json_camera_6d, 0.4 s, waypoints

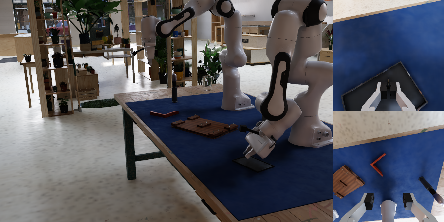R -106 -302 2207, 4 97 26, -15 -25 96, 50. L 339 180 1467, -67 72 16, -4 -25 97, 6. Camera 610, -3 -96 -26
{"right": {"position": [-0.106, -0.302, 2.207], "rotation": [-0.988, 0.073, -0.140, -0.154, -0.249, 0.956], "gripper": 0.050}, "left": {"position": [0.339, 0.180, 1.467], "rotation": [-0.738, -0.647, -0.193, -0.037, -0.247, 0.968], "gripper": 0.006}}

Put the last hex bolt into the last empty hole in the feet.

{"right": {"position": [-0.106, -0.302, 2.207], "rotation": [-0.988, 0.073, -0.139, -0.153, -0.249, 0.956], "gripper": 0.050}, "left": {"position": [0.298, 0.141, 1.488], "rotation": [-0.597, -0.791, 0.134, 0.292, -0.060, 0.954], "gripper": 0.000}}
